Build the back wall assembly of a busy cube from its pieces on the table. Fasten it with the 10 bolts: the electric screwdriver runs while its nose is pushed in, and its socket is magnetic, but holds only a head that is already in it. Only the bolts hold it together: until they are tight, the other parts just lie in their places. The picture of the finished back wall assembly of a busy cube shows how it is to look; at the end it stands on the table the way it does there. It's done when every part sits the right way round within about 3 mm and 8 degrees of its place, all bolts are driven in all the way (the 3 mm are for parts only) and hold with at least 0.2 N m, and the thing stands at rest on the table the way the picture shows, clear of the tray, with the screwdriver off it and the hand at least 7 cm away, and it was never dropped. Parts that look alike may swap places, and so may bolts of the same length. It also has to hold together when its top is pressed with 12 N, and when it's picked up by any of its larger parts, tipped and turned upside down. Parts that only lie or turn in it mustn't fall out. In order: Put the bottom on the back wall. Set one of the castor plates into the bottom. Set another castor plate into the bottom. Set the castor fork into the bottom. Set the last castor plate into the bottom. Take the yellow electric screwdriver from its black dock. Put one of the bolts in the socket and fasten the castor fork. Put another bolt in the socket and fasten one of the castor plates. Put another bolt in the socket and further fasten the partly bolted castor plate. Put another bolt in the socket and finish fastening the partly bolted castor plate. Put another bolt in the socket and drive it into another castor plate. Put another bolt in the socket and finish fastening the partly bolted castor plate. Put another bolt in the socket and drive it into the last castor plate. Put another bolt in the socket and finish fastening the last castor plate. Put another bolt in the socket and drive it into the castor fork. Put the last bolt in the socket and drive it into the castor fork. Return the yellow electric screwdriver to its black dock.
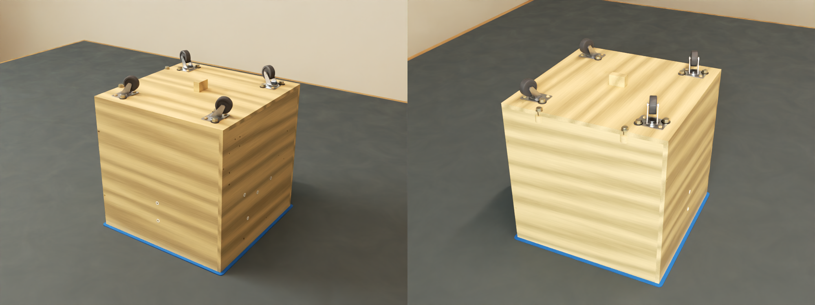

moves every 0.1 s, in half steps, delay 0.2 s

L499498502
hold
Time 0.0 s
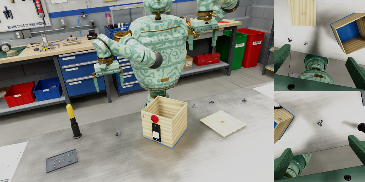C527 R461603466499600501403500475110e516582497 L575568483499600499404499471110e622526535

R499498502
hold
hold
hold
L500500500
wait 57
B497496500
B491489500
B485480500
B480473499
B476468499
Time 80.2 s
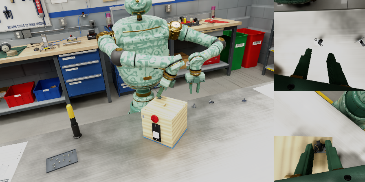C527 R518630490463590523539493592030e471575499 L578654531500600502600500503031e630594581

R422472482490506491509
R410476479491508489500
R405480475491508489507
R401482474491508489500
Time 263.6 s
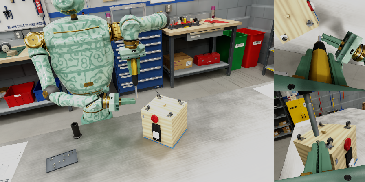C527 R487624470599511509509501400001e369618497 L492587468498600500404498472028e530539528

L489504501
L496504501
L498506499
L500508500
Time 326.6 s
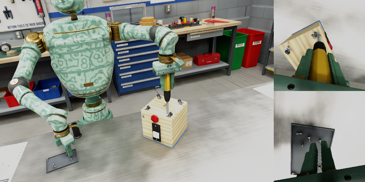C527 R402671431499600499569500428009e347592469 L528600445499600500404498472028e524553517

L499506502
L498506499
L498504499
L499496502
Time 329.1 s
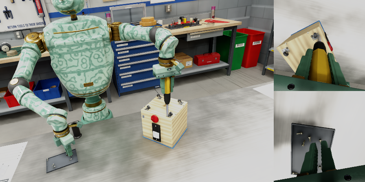C527 R402671431499600499569500428009e347592469 L528603445498600499404498472028e524555517

hold
hold
hold
Le501518503
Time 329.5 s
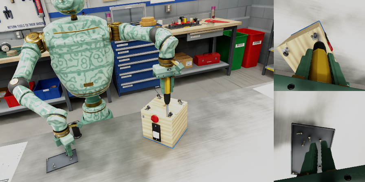C527 R402671431499600499569500428009e347592469 L527603445499600500404498472028e524555517

hold
hold
L500508500
hold
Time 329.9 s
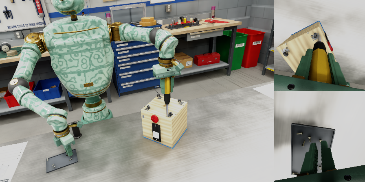C527 R402671432499600499569500428009e346592469 L527603445499600500404498472028e524557516

hold
hold
hold
L499508502
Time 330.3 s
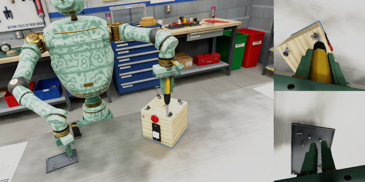C527 R402671431499600499569500428009e346592469 L527603445499600500404499472028e524557516

hold
hold
L500510500
hold
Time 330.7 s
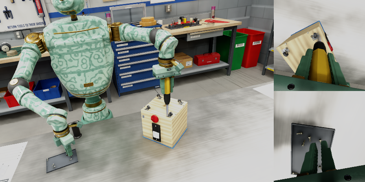C527 R402671431499600499569500428009e346592469 L527604445499600499404499472028e524557517

hold
hold
hold
hold
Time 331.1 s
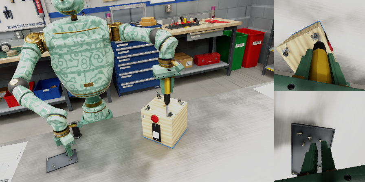C527 R402671431499600499569500428009e346592469 L527604445499600500404499472028e524557516

hold
hold
R499504497
R495510494 L500510500
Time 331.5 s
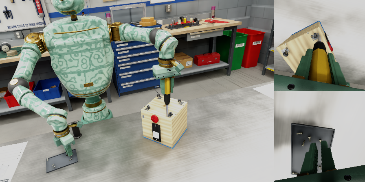C527 R402671431499600499569500428009e346592469 L527604445499600500404499472028e524557516

R492516491500502500500
R491522489
R493522489
R496520492
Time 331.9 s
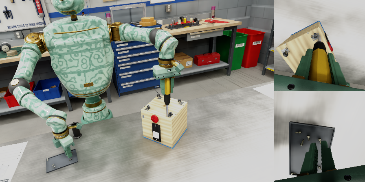C527 R401673430499600499569500427009e347593469 L527604445499600500404499472028e524557516

R497516497
R498514499
R500510500
R501506498
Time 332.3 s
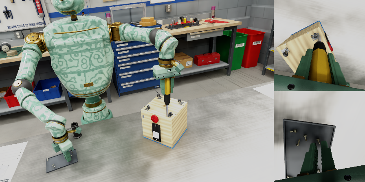C527 R400677429499600499569500427009e349595470 L527604445499600500404499472028e524557516

R501504498
hold
R500500500500502500500
R500498500500502500503
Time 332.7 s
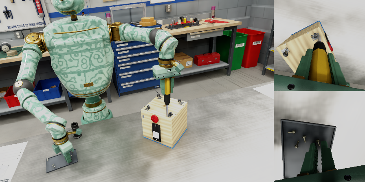C527 R400679429499600499569500427009e350596471 L527604445499600500404499472028e524557516

R500498500500500500503
R500500500500500500503
R500500500500500500495
hold
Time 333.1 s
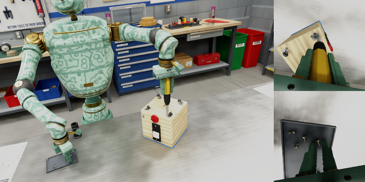C527 R400679429499600499568500427012e350596471 L527604445499600500404499472028e524557516

hold
R502500501
R504500501
R503500503
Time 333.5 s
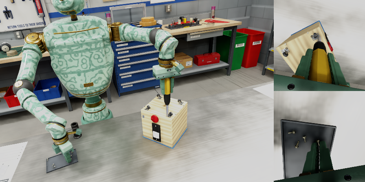C527 R400679429499600499568500427004e350596471 L527604445499600500404499472028e524557516

R503502503
R501504503
hold
R500502500500500500495
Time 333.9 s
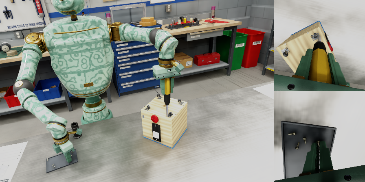C527 R400679429499600499568500427004e350596471 L527604445499600500404499472028e524557516

hold
hold
hold
hold
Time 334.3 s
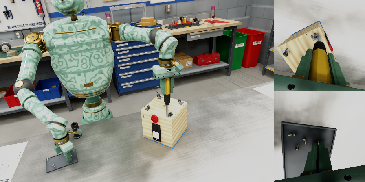C527 R400679429499600499568500427001e350596471 L527604445499600500404499472028e524557516

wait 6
R500500500
R502494501 L502504501
R506486502501502496500 L502500501
R520470508502506488500 L499496502
R540454519503510478500 L499488502
R560442529506514466500 L497474501
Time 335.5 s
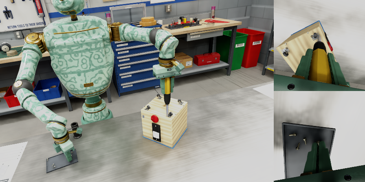C527 R401677430502600499567498426001e349596471 L528603444498600500404498472028e524557516

R576438538509518457500 L492458504
R584438540510520453500e473502506 L476452516
R588440542513520452500 L462454528
R593442543515520452500 L441460541
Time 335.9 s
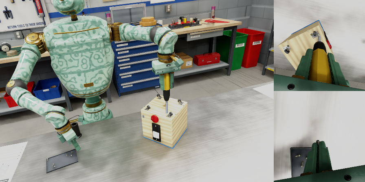C527 R416665436528596502556485418001e342595470 L526598445499600499404499472028e524554517

R597446547517520451500 L423470554
R599448545519518451500 L413476559
R598450543519516451500 L411480558
R595452544519516451500 L415486553
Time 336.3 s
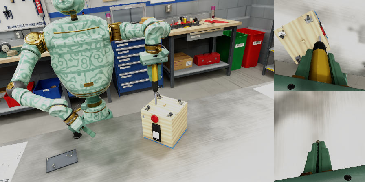C527 R436653445560580505536479409001e339598473 L513590454499600499404499472028e529550523

R594454548522514450500 L425492548
R595454550524512451500 L440496538
R593452550525512453500 L463498526
R594448548525510453500 L481498515
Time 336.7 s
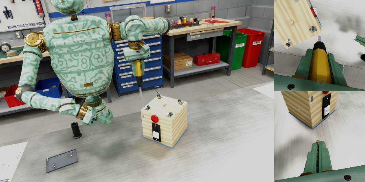C527 R456642454584553508520484403001e344606479 L496588465499600499404499472028e531546526

R591448545524508455500
R585450543520506462500
R574454539515504471500
R553466531509504484500
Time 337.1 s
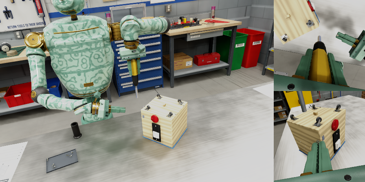C527 R476631464597522510511497401001e357616489 L492588468499600500404499472028e531545527

R535476521504502493500
R517488512
hold
hold
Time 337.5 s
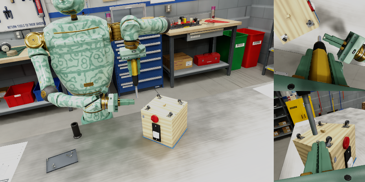C527 R487624469599511509509501400001e367618495 L492588468499600500404499472028e531545527

hold
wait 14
L494496500
L488498498
L484498499
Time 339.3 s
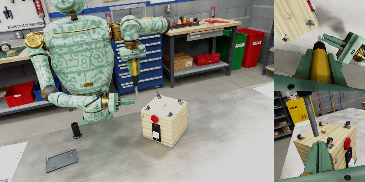C527 R487624470599511509509501400001e368618495 L492588468499600500404499472028e531545527

L484500499
L490500499
L496502501
L497504501
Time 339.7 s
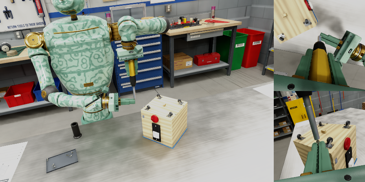C527 R487624470599511509509501400001e368618495 L489588467499600500404499472028e530544525

L499506502
L500508500
L500510500
L500510500
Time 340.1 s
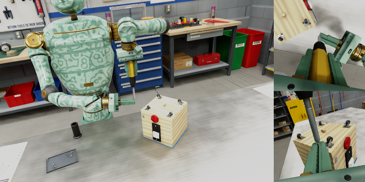C527 R487625470599511509509501400001e368618495 L489589467499600500404499472028e530545525

L499508502
hold
L499506502
hold
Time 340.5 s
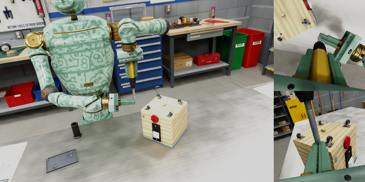C527 R487625470599512509508501400001e368618495 L489591467498600500404499472028e530546525

L497504501
L498504499
hold
L500502500
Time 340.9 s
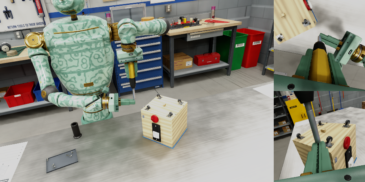C527 R487625469599512508508501400001e368618495 L489591467499600500404499471028e530546525

L499498502
L499496502
L499494502
L499496502
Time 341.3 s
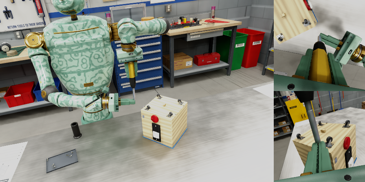C527 R487625469599511508508501400001e368618495 L489590467499600500404499471028e530545525

hold
hold
hold
hold
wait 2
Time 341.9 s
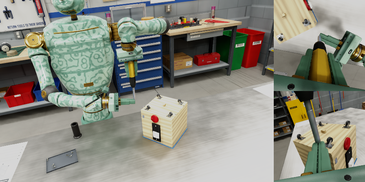C527 R487624470599511509509501400000e368618495 L489590467499600500404499472028e530545525

hold
hold
hold
hold
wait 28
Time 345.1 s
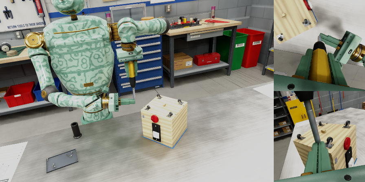C527 R487624470599511509509501400000e368618495 L489590467499600500404499472028e530545525

hold
R499498502500500500514
R499498502500500500509
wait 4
R497500501
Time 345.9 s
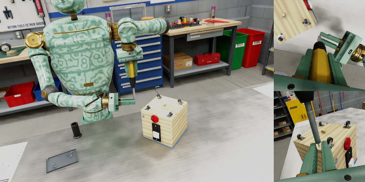C527 R487624470599511509509501400010e368618495 L489590467499600500404499472028e530545525

R492500500
R482498499e480500492
R464502495494500505500 L502494501
R449506488488498511500 L505492497
R433520479479494521500 L521492492
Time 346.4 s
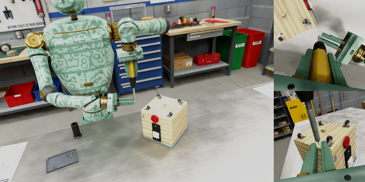C527 R484624469599512509508501400009e366618494 L489590467499600500404499472028e530545525

R421534471470492529500 L541494483
R413542465464490535500 L563496473
R409544462460486540500 L578496465
R405544460460482542500 L587498462
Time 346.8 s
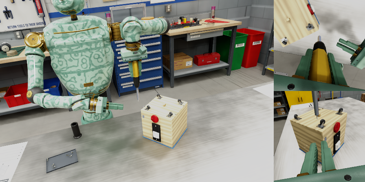C527 R469630464595530508513485402009e352615487 L496589464499600500404499472028e530545525

R402544459462480543500 L591502461
R401542461464476543500 L594504460
R401542461466474544500 L592506459
R400542463467472544500 L584510465
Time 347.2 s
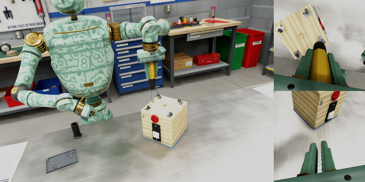C527 R448640456580559507533465412009e339605479 L514589455498600500404498472028e530547525

R400542463470470543500 L571514472
R401540461472468544500 L550520482
R400540459476466545500 L528524490
R397540460480464546500 L513522498
